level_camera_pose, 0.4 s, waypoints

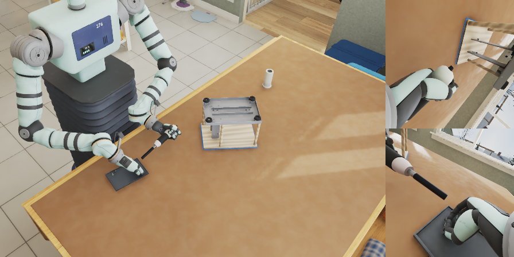R -210 1133 849, 26 93 28, 75 -1 -66, 0, tips 15 34 88, 16 45 90, 6 37 55. L -50 1034 962, 76 -33 -56, -35 -93 7, 0, tips 31 -54 86, 16 -29 61, 5 -28 60. Base. Camera 1892, 1 72 69, 100 -1 0
R447783462526593528575499434000t500500500i500500500m500500500 L488759491576467444465407507000t500500500i500500500m500500500 B500500500

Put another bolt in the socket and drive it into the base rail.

R447782462525593529575500434000t500504499i501496499m500501498 L488758490576468444465407506000t498491494i501491480m501489487
